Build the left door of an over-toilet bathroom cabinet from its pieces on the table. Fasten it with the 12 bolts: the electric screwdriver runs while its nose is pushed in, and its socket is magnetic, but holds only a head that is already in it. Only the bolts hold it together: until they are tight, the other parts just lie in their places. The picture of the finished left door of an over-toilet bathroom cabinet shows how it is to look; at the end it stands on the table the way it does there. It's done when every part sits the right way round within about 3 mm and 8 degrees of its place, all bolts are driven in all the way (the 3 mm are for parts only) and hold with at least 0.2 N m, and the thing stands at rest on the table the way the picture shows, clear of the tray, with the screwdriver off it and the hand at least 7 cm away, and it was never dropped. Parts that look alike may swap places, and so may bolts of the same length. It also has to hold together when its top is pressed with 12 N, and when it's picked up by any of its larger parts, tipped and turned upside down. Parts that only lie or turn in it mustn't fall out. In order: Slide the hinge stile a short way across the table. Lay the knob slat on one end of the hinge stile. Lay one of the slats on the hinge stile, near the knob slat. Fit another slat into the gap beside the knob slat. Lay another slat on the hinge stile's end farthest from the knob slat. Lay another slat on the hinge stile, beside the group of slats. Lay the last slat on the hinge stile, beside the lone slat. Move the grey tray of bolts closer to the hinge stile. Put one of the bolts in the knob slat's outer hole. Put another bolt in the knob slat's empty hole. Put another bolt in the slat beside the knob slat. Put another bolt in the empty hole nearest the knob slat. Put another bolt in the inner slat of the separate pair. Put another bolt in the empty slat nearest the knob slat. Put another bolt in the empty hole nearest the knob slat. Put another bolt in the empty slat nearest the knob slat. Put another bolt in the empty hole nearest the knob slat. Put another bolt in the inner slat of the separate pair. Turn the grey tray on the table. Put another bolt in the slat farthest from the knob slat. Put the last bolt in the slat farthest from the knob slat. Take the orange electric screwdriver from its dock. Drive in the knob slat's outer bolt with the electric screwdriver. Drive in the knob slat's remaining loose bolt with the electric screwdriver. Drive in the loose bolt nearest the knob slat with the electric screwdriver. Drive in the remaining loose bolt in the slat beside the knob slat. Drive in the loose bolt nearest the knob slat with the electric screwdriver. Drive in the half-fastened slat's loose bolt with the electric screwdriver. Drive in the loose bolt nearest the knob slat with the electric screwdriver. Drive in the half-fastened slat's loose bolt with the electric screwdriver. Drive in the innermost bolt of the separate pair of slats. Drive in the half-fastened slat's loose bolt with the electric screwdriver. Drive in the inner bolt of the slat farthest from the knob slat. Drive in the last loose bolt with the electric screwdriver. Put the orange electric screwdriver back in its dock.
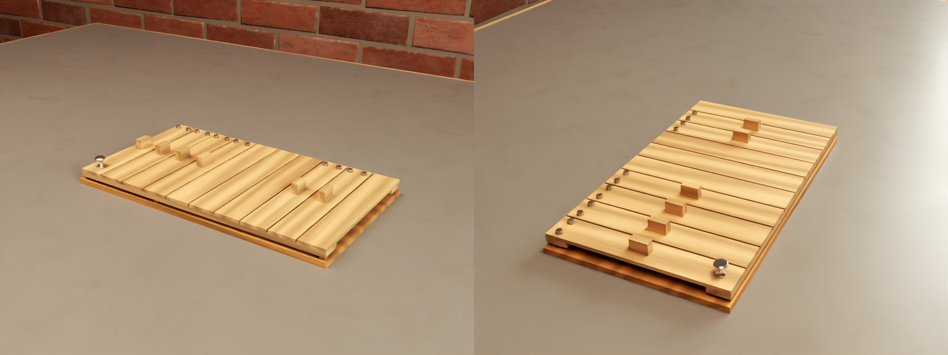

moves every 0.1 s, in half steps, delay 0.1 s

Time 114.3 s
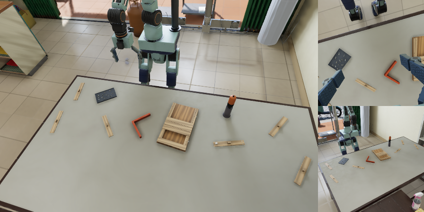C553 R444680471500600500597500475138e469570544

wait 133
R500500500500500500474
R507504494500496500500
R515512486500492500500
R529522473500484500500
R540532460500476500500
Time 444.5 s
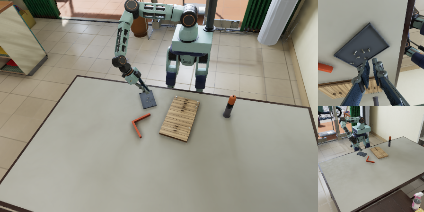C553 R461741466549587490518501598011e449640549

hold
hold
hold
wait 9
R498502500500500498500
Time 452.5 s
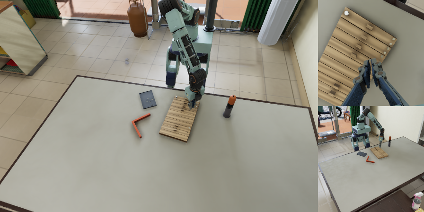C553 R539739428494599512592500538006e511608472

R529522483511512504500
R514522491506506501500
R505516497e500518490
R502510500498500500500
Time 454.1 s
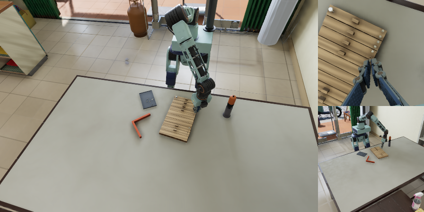C553 R543743425493598518594501533006e514615467

R500508508
R498510509
R499510506
R499510504
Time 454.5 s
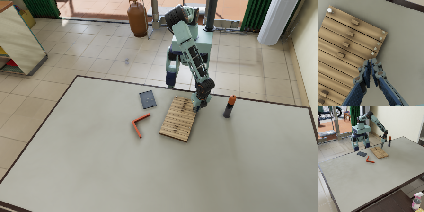C553 R543745427493598518594501533006e514615467

R501510504
R500510502
R500508500
R500506500
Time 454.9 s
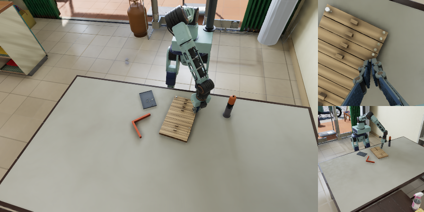C553 R543747427493598518594501533006e514616466

hold
hold
hold
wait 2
R500500502500500500514
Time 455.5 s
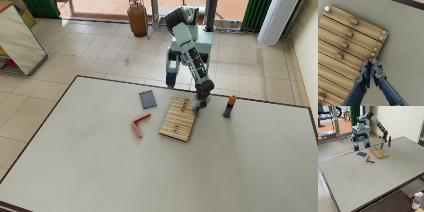C553 R543748427493598518594501533006e515617466

R500500502500500500505
hold
hold
hold
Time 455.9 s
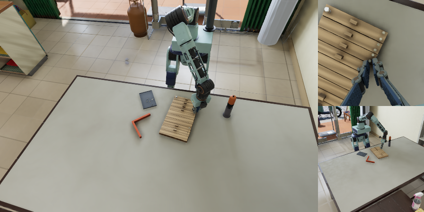C553 R543747427493598518594501533011e515616466

hold
hold
hold
hold
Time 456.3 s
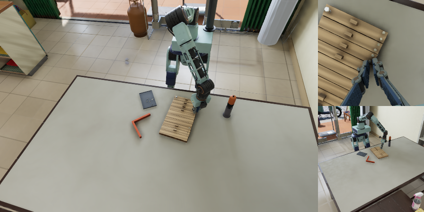C553 R543747427493598518594501533011e515616466

hold
hold
hold
hold
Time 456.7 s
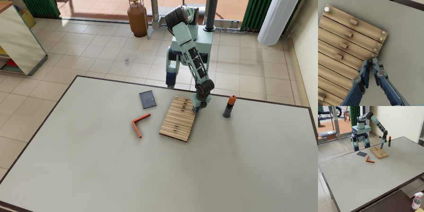C553 R543747427493598518594501533011e515616466

hold
hold
hold
hold
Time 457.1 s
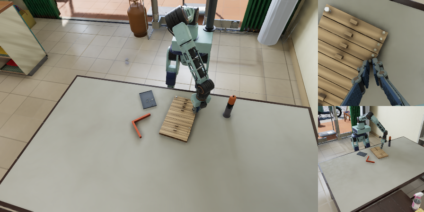C553 R543747427493598518594501533011e515616466

hold
hold
hold
hold
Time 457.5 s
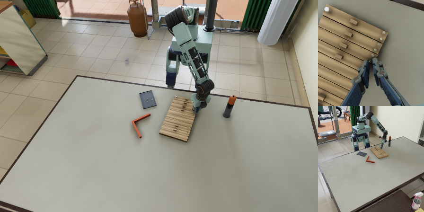C553 R543747427493598518594501533011e515616466

R500496500
R500488498
R492478502500502498500
R483470506496506499500
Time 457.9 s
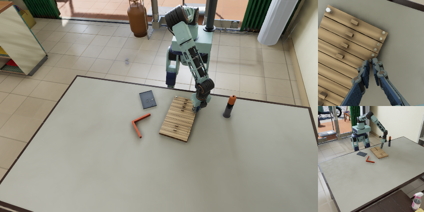C553 R542745427494598518595500532011e514614467

R463468509491512498500
R444472513485520495500e454454548
R421482521478526495500
R404490527474532494500
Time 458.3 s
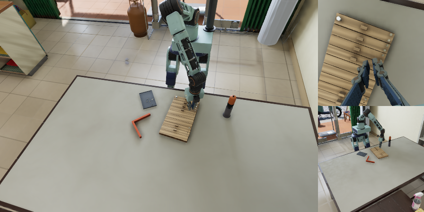C553 R530739430498600507598501519011e506604477

R396494530472534496500
R396492530473534498500
R402494529471534501500
R400496529472536502500
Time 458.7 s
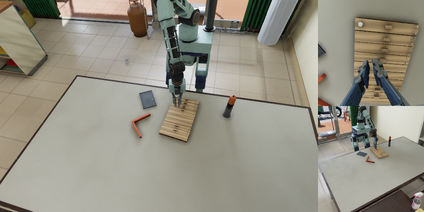C553 R510738436499599488600501495011e501595488

R410498527474534504500
R418498525477530505500
R419498523477530507500
R411498523476532510500e566512456
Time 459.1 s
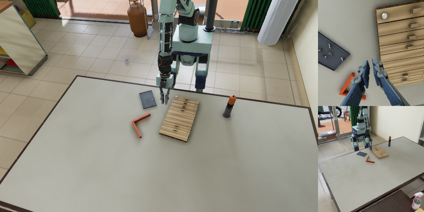C553 R489738443490594468595499468011e513589488

R412500520476530512500
R424508520482524512500
R448512514488516511500
R474512510493510506500
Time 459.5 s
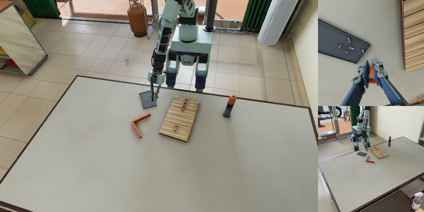C553 R474739446478588458588499453011e517593482

R489508507
R495504503500502502500
hold
hold
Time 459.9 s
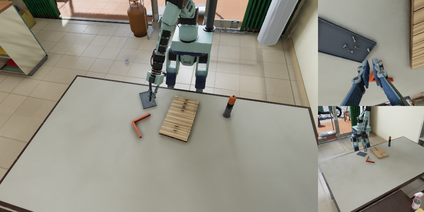C553 R472741448475587457586500450011e517596479

hold
hold
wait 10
R500504500496498501500
R501508504492496502500
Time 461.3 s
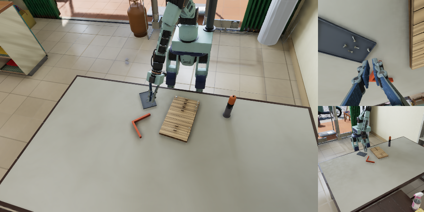C553 R472741447475587457587500450011e518596479

R501512506485494506500
R502518508475492508500
R503522505466488512500
R502526508462484513500
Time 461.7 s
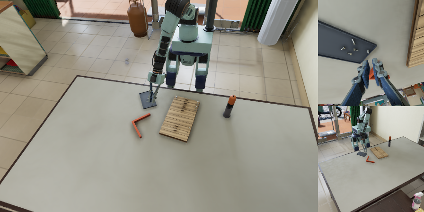C553 R472744448474578443589497455011e516603474

R502528508462484513500
R501526506467486510500
R501524504475490508500
R500520502484494504500
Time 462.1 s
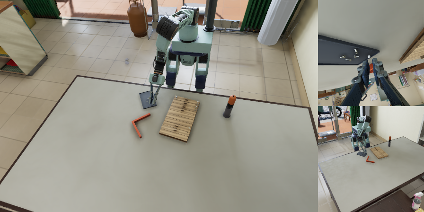C553 R472750450475559423594496466011e503627466

R499516504
R497510505
R497504503
R497504503500500500500
